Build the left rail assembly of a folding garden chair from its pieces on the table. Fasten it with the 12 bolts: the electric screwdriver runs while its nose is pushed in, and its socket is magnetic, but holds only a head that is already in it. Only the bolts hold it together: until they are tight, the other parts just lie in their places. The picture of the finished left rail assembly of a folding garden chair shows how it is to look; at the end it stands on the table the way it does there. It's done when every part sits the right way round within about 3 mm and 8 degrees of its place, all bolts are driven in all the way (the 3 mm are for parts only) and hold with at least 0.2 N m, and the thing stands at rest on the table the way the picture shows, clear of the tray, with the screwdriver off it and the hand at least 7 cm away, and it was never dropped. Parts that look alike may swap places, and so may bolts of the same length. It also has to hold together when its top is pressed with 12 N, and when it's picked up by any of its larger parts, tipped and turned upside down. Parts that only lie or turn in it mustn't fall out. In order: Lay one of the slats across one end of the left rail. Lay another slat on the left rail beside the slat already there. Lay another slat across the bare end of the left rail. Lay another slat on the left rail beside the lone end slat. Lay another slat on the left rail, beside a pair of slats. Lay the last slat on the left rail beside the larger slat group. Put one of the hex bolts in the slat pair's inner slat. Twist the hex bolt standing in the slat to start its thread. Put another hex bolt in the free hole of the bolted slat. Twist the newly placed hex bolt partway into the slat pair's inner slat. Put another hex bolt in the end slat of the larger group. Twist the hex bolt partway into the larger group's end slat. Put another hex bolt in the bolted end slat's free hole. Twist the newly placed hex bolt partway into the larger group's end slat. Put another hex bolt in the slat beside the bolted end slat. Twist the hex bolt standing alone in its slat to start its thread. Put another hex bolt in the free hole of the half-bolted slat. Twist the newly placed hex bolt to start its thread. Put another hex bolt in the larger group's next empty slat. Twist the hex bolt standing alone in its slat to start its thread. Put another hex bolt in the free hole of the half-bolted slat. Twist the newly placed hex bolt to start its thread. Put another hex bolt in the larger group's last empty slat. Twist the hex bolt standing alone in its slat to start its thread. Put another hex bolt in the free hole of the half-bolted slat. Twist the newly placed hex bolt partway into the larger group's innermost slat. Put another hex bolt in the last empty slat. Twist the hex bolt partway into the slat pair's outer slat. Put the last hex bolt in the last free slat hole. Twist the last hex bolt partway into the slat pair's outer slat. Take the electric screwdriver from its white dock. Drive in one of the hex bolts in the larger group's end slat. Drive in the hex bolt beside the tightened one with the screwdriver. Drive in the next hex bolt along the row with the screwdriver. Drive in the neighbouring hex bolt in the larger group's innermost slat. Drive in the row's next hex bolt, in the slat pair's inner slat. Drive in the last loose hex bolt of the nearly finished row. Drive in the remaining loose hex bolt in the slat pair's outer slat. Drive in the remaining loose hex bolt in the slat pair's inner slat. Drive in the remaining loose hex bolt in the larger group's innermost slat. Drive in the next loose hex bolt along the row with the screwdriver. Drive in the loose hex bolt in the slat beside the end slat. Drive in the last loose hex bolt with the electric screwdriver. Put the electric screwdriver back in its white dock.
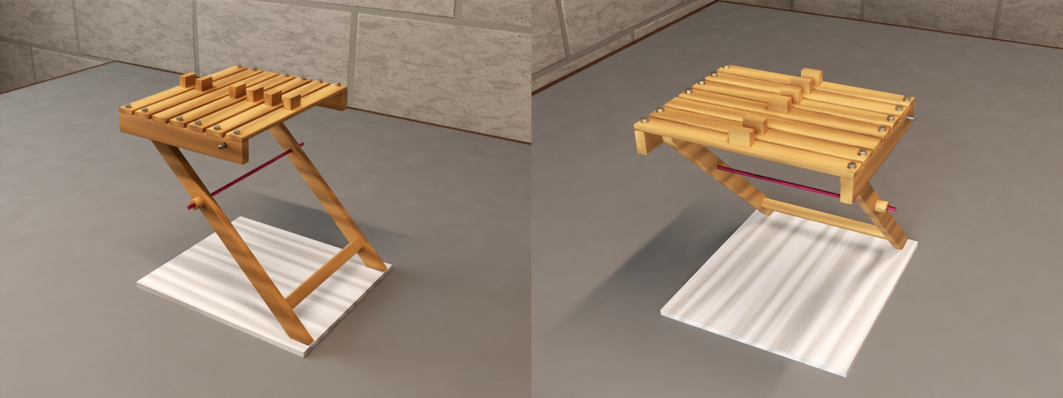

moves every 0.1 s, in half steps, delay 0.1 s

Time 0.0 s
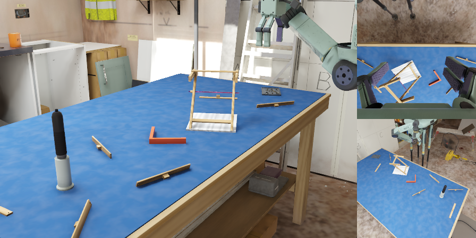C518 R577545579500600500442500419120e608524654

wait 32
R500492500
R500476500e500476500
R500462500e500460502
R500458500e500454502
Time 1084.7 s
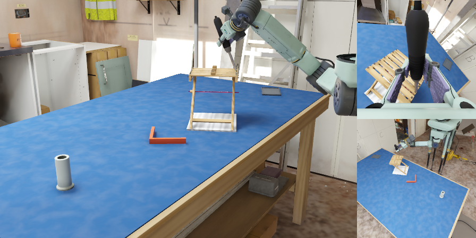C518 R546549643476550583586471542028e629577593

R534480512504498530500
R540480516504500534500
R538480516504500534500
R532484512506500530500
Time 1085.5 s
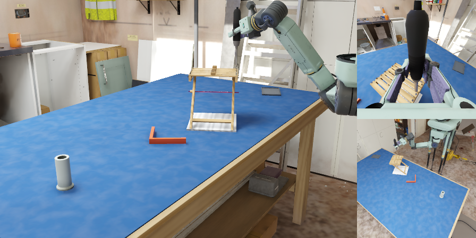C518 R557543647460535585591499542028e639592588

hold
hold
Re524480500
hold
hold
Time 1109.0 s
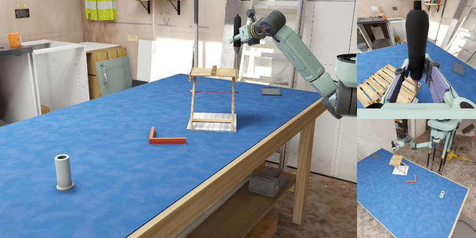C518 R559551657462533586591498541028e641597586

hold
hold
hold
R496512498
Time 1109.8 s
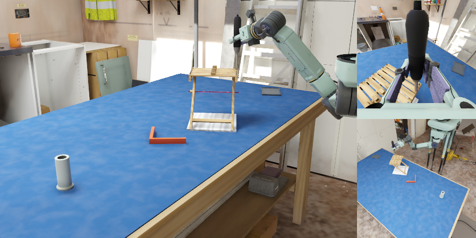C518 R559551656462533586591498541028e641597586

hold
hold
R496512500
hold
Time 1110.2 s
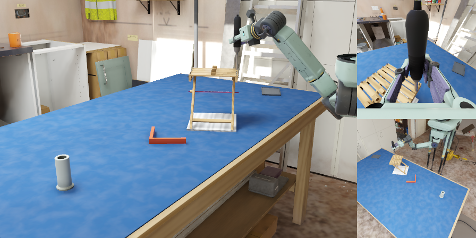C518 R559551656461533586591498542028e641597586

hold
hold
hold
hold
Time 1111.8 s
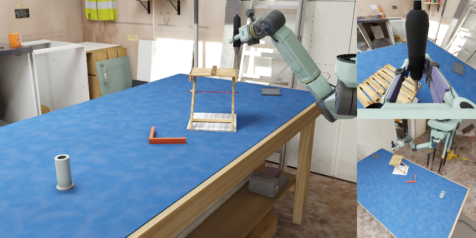C518 R558550657463535586591496541028e636598587

R474508504496500478500
R470506504496500474500
R470506504496500472500
R468508504496500472500
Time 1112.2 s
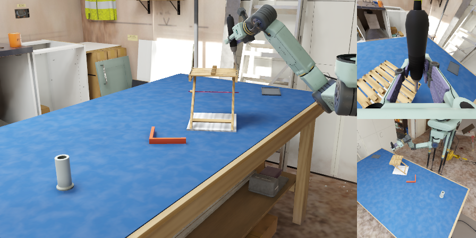C518 R553551658470544585589482541028e631588591

R472506504496500474500
R474506502496498476500
R482500500498498484500
hold
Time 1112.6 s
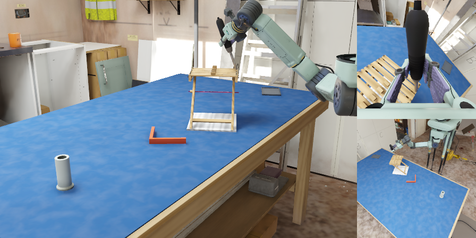C518 R547553658478551583584467543028e626581593

R500490500
R502488500
R504484502500500504500
R512482504502500512500
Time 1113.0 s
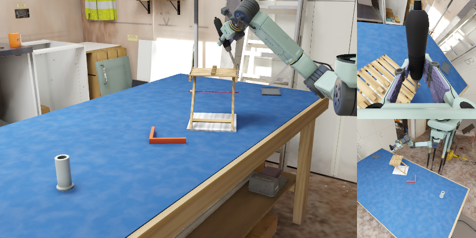C518 R547551659479551583584466543028e626580593

R524480508504500522500
R534482512504500530500
R538480516504500534500
R538480516504500534500
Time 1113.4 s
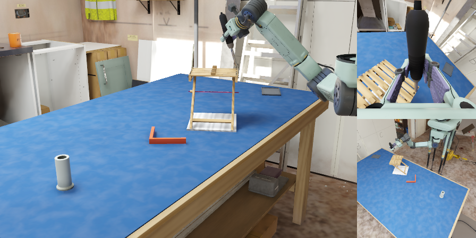C518 R552547661470545584588480542028e631586591

R534482512504500532500
R526486510504500526500
R518490506504500516500
hold
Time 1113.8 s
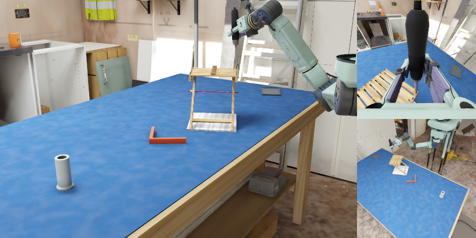C518 R559544663462535585591498542028e635593589

R502498500500500502500
hold
hold
Re524482500
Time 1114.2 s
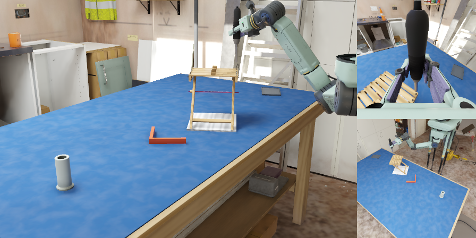C518 R559544663461535585591499542028e635593589

hold
hold
hold
hold
hold
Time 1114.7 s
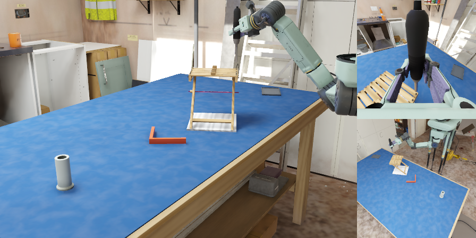C518 R559544663461535585591499542028e638591589

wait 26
R500500498
R502504498
R502508498
R502508498
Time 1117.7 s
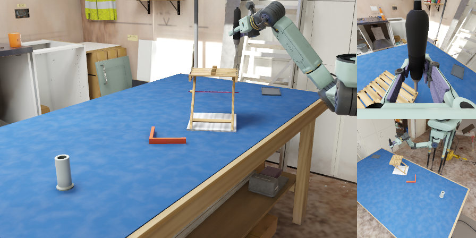C518 R559545663461535585591499542028e638592588

R502508496
R502508496
R502510498
R500510498
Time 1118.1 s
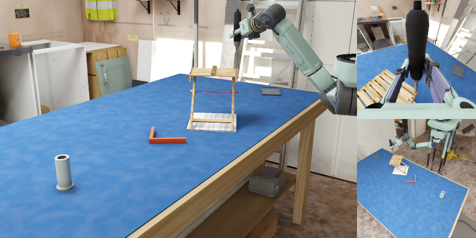C518 R560546663461535585591499542028e639593588

R500508498
R500506498
R500506498
R500508500
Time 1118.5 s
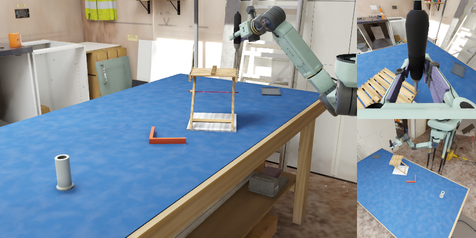C518 R560549662461535585591499542028e639595587

R500510500
R500514500
hold
hold
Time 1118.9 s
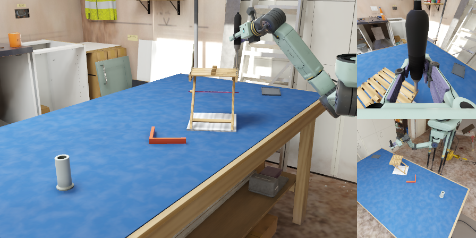C518 R560549662461534586591499542028e639596587

hold
R500512502
hold
hold
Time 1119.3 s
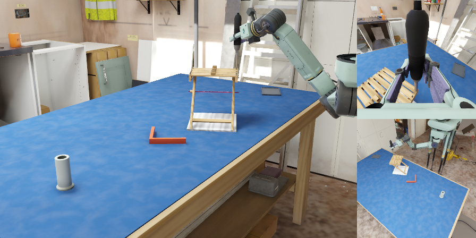C518 R560550662461534586591499542028e639597587

R498510502
hold
hold
R500512502
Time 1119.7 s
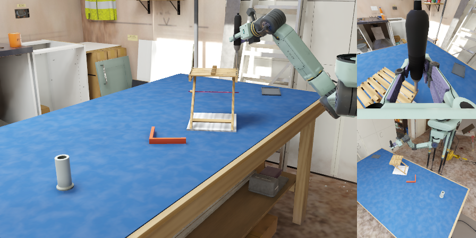C518 R560550662461534586591499542028e639597587

hold
R498510502
R498510500
R496512500
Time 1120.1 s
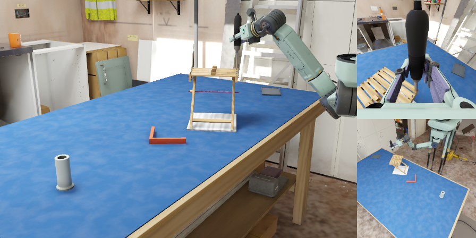C518 R560550662461534586591499542028e640597587

hold
R496510500
hold
R496512498
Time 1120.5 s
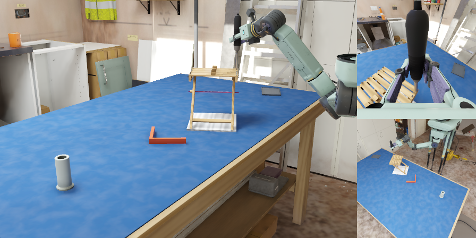C518 R560550662461533586591498542028e640597586

hold
hold
hold
R496512500
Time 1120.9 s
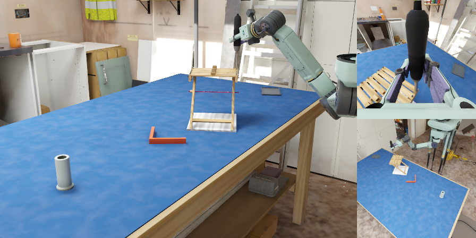C518 R560551662461533586591498542028e640598586

hold
hold
R496512500
hold
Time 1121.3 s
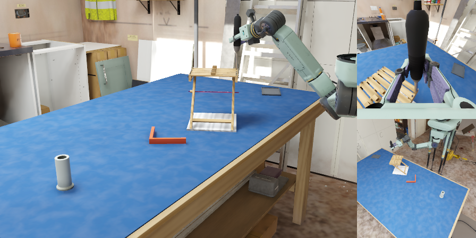C518 R560551662461533586591498542028e640598586

hold
R496512500
hold
R496512500
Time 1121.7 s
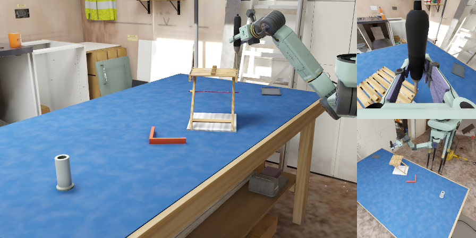C518 R560551662461533586591498542028e640598586

hold
R496512500
hold
R496514500
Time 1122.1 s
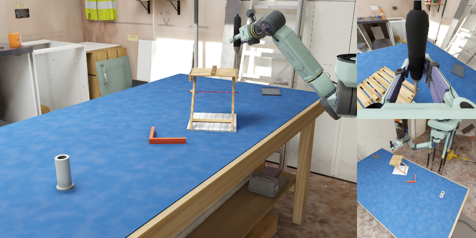C518 R560551662461533586591498542028e640598586

hold
R496512500
hold
hold
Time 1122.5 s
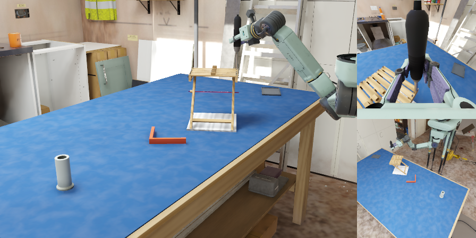C518 R560551662461533586591498542028e640598586

hold
hold
hold
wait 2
Re468526498
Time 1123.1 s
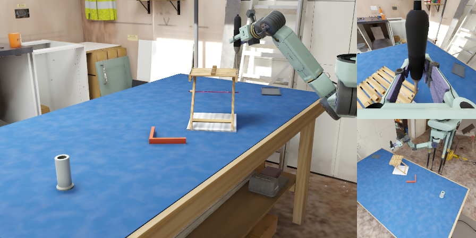C518 R560551662461533586591498542028e640598586

hold
hold
hold
hold
hold
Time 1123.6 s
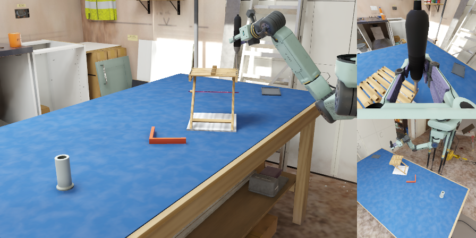C518 R560551662461533586591498542028e636601586

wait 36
R496510500496498498500
R494504504496498494500
R490500506494500490500
R482504506494502484500
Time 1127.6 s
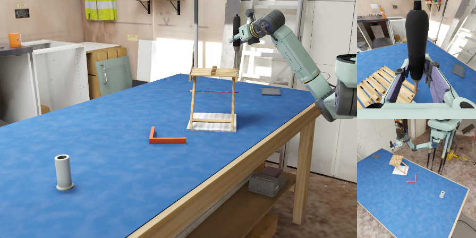C518 R559550662462536585590496542028e635598587

R476508504496500478500
R472508504496500474500
R470508504496500472500
R470508504496500472500
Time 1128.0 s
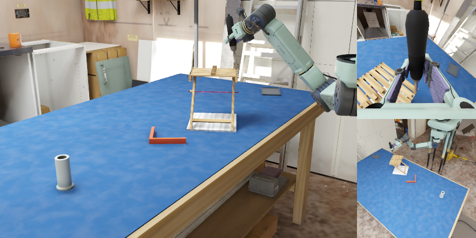C518 R553551663469544584589481542028e631589590

R470508504496500472500
R476508504496500476500
R482504502498500482500
R492496502
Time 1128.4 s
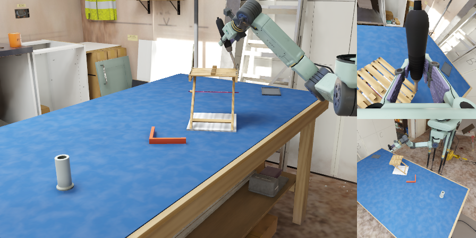C518 R548553664478551583584467543028e626581593

R496490500500498498500
R500488500
R494486500500500502500
R478484502502500508500
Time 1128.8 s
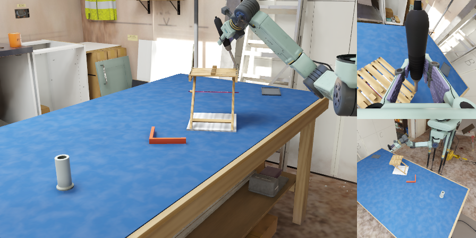C518 R547551664478552583584466543028e625579593

R458482504502500514500
R442484508504500520500
R428484510504500526500
R422484512504500528500
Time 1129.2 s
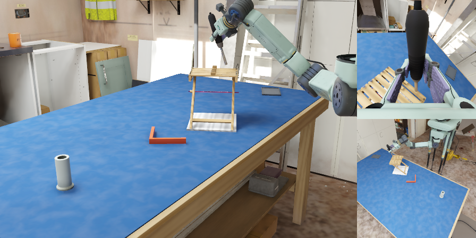C518 R536548666471547584588477543028e617579593

R424484512504500528500
R424484510506500528500
R428486510504500526500
R442488508504500520500
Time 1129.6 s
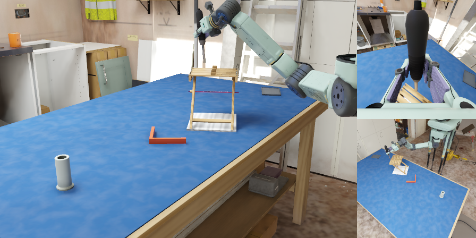C518 R519545669463538585590494542028e607579592

R464490504504500514500
R484496500
R496498500
hold
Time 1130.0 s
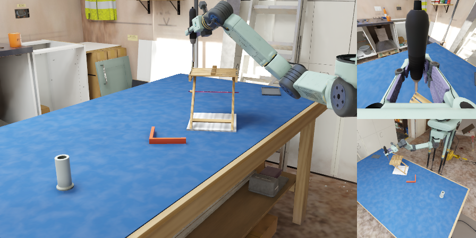C518 R515544669461535585591499542028e604580592

hold
Re520482506
hold
hold
hold
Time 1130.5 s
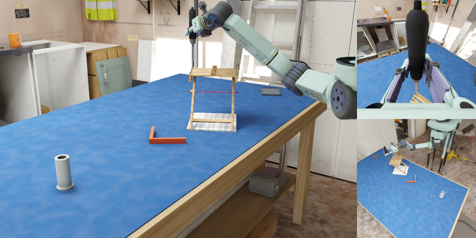C518 R515544670461534585591499542028e606577593

hold
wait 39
R500500498
R500502498
R502504498500498502500
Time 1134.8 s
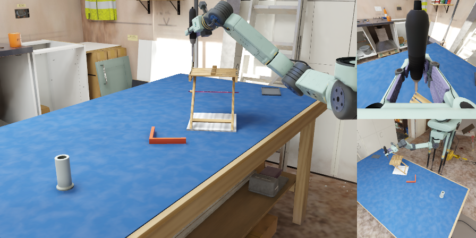C518 R515544669461535585591499542028e606578593

R502506498
R502506496
R500506496
R502506496
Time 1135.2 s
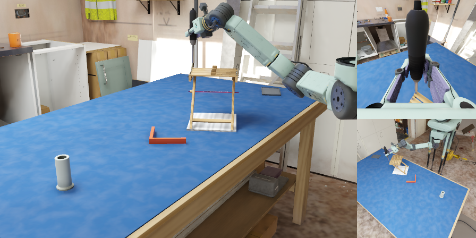C518 R515545669460534585590499543028e607579593

R502506496
R502506496
R502506498
R502506498
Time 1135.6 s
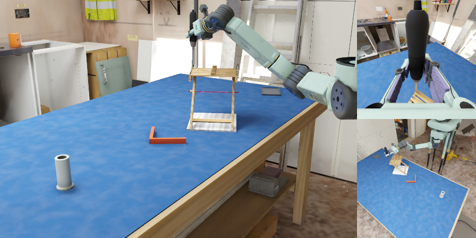C518 R515547668460534585590499543028e608580592

R500506500
R500508500
R500510500
R500510498
